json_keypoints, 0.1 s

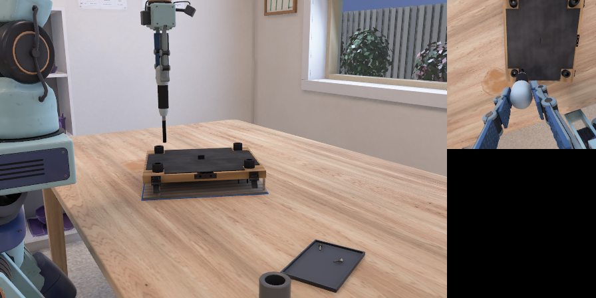R 427 286 295, 0 2 -100, -13 -99 -2, 35. Base. Camera -43 -867 375, 48 84 -24, 87 -50 -1
{"arm": {"points": [426.6, 282.8, 415.4, 430.4, 313.1, 296.0, 423.1, 258.1, 294.8]}, "base": [0.0, 0.0, 0.000]}

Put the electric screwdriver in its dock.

{"arm": {"points": [434.2, 235.9, 423.1, 435.7, 248.3, 303.3, 433.0, 228.5, 302.9]}, "base": [0.0, 0.2, 0.000]}
